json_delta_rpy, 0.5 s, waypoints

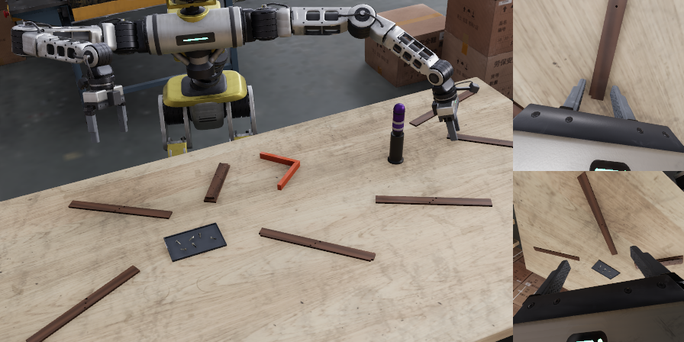R 446 -250 228, 35 0 -94, -81 50 -30, 110. L 315 770 19, 13 28 -95, 90 -44 0, 46. Base. Camera 1942 78 1139, -81 3 -59, 9 99 -7

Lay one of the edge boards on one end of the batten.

{"right": {"position": {"x": -0.1, "y": -0.1, "z": 0.1}}, "left": {"position": {"x": 0.8, "y": 0.0, "z": -5.5}}}
